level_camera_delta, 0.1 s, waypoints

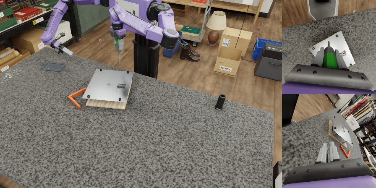R -491 797 1363, 85 36 -39, 6 -79 -61, 12. L -130 657 1228, 0 100 1, 68 1 -73, 33. Base. Camera 919, 1 65 76, 100 -1 0

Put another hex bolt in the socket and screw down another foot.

R480503502466473531500 L542504486500500499490 B500500499
